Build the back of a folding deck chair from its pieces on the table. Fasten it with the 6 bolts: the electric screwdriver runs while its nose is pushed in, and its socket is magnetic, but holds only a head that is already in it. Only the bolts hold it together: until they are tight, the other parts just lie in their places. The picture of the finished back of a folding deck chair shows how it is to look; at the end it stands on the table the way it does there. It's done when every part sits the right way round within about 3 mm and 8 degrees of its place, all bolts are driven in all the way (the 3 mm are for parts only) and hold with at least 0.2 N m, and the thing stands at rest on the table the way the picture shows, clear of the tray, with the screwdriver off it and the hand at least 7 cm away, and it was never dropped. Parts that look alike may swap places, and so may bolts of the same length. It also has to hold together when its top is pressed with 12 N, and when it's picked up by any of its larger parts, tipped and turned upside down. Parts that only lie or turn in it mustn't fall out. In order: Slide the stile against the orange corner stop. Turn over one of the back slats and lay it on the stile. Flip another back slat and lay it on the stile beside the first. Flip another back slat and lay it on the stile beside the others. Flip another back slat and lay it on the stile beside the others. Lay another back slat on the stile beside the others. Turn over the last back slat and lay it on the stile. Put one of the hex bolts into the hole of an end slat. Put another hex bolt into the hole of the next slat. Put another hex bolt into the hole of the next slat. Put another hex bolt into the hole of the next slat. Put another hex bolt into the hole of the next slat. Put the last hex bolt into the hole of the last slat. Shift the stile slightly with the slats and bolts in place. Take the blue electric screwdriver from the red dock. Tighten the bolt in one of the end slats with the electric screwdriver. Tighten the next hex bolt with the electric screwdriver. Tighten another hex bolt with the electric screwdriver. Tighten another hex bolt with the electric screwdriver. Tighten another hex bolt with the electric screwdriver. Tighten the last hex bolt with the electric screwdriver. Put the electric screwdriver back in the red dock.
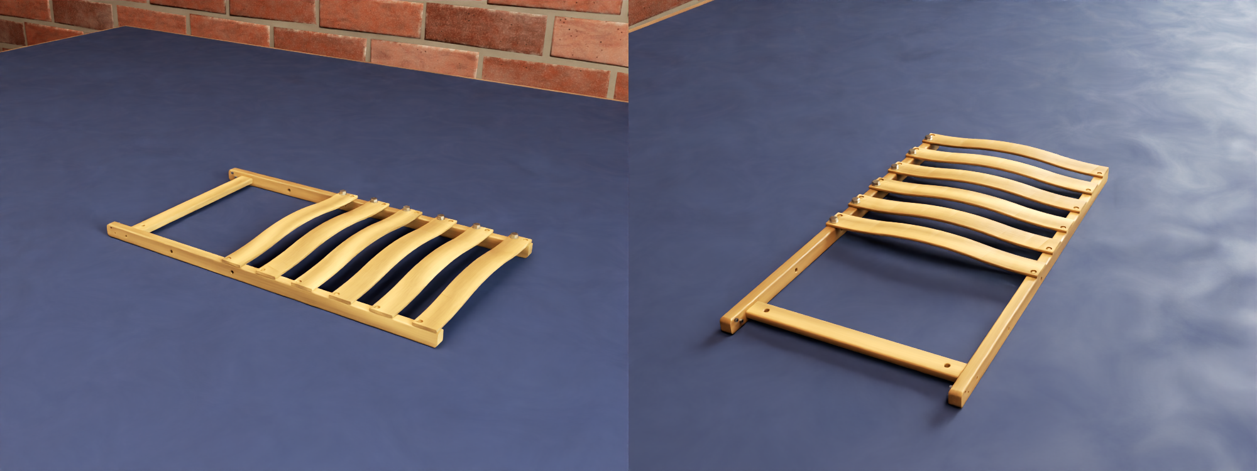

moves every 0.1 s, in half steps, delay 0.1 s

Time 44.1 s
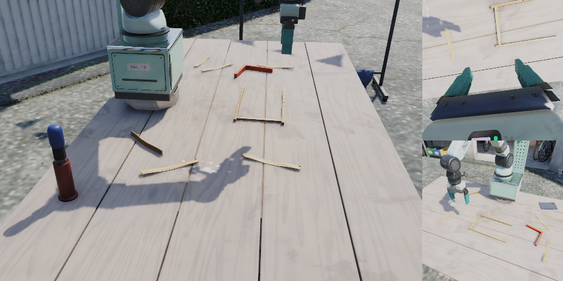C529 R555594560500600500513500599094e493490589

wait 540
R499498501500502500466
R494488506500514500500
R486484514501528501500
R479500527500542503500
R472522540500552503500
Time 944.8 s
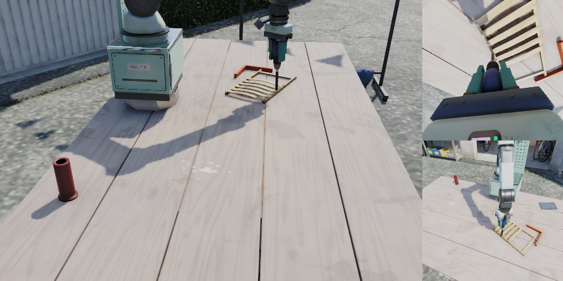C529 R560626631503600498435503575034e511503618

hold
hold
hold
hold
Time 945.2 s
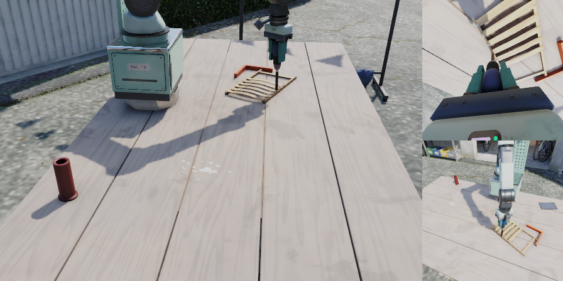C529 R560626631503600498435503575034e511503618

hold
R497508500
hold
hold
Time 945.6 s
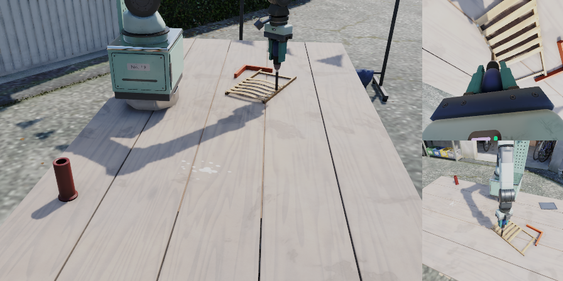C529 R560626631503600498434503575034e511503618

hold
hold
hold
hold
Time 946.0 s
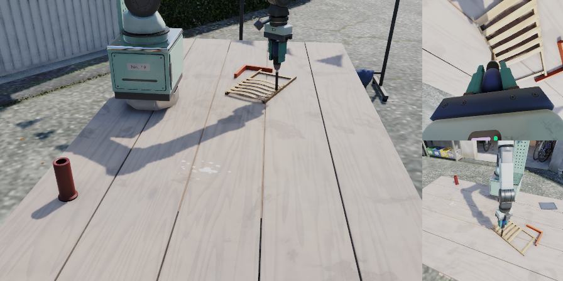C529 R560626631503600498435503575034e511503618

R499508501
hold
hold
hold
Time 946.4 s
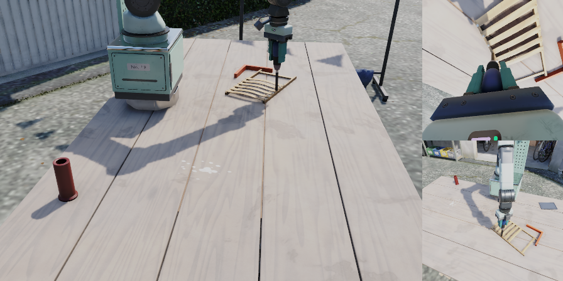C529 R560627631503600498435503576034e511503618

R497506500
hold
Re506504489
hold
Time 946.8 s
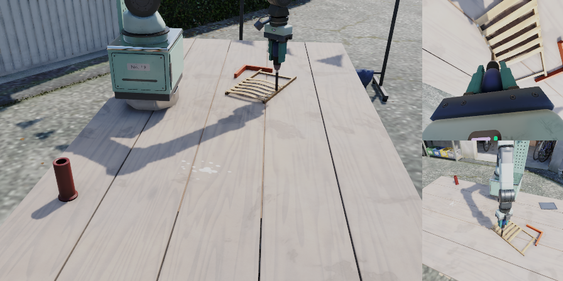C529 R560627631503600498434503575034e511503618

hold
hold
hold
hold
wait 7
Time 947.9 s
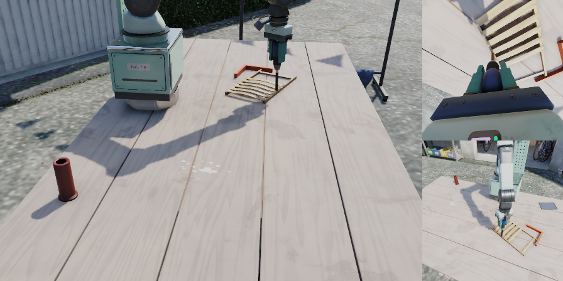C529 R560627631503600498435503576034e511503617

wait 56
R501504504496500504500
R506502511489500509500
R511502520482500513500
R514502525476500516500
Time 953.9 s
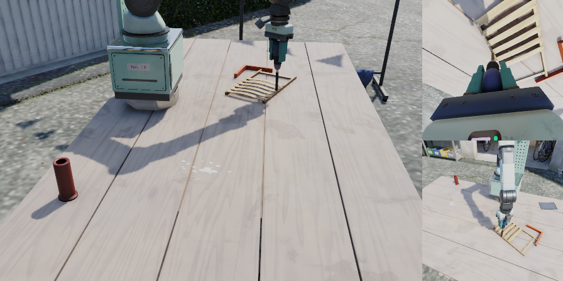C529 R561626632500600494434505575034e512504619

R517506531473500518500
R520510534470500519500
R521512535470500519500
R521514535475500517500
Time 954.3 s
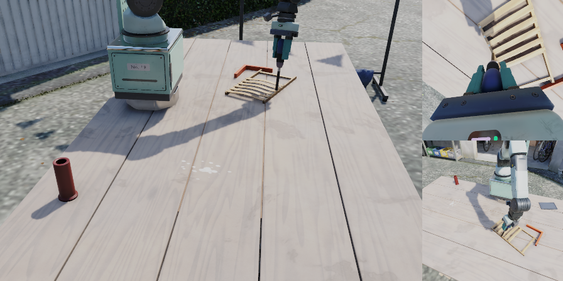C529 R564627638487596474433511574034e516514633

R517514531477500514500
R514514525483500511500
R511506520490500507500
R506498511
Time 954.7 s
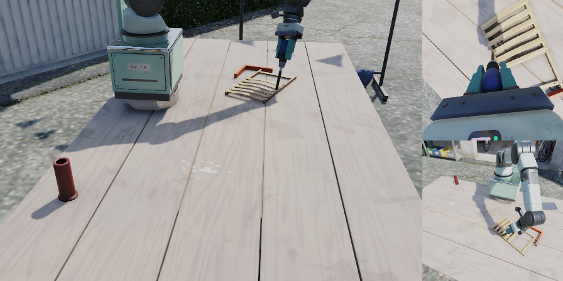C529 R568629644476586456432518571034e521530644

R504490504
R503486503504500499500
R501482499510500493500
R500480492517500489500
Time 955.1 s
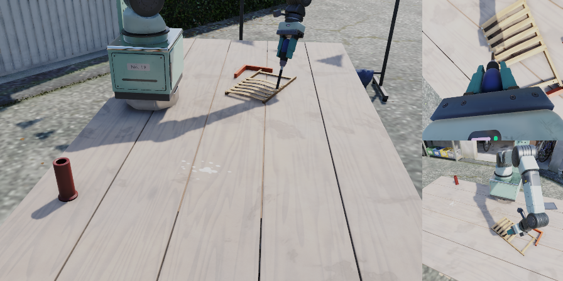C529 R569628645476587456432517571034e521531644

R497476486524500484500
R493474484528500483500
R490476482530500481500
R490478482532500481500
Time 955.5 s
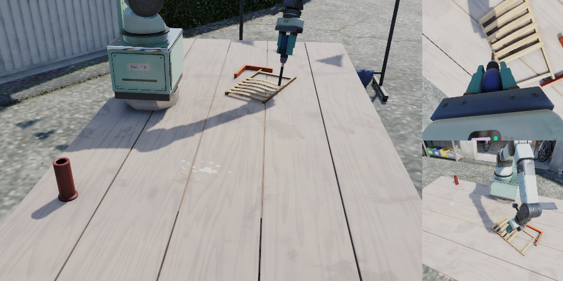C529 R568624643485594471433512573034e517517636

R490484484530500481500
R493490487525500483500
R494496492518500487500
R497500494514500491500
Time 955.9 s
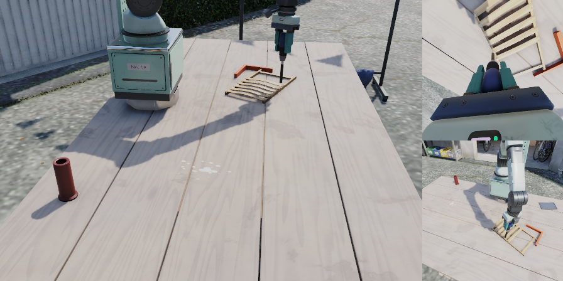C529 R566621640499600492434505575034e512505624

hold
R500500500504500499500
hold
hold
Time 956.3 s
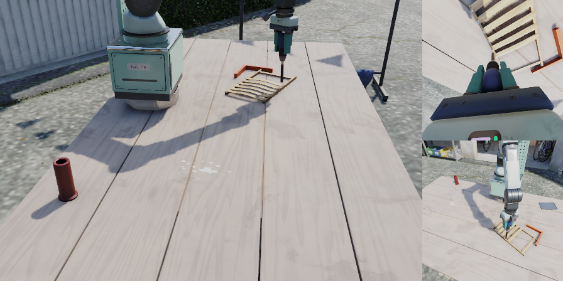C529 R566621639503600498434503575034e511503621

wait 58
R499500499
R494504494
R489510492
R490516493
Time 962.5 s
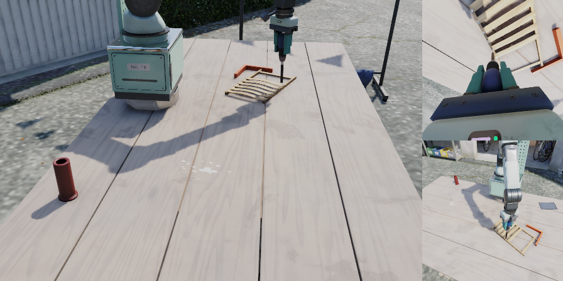C529 R565622639503600499434503575034e511503620

R497520497
R500518500
R501516501
hold
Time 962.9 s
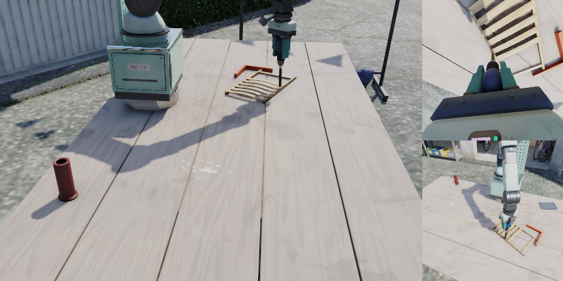C529 R564625638502600499434503575034e512505620

R499508501
R497506503
hold
hold
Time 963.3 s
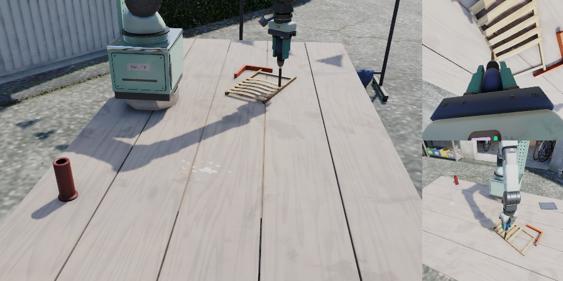C529 R564626637502600498434503575034e512505621

hold
R497508500
R496506499
hold
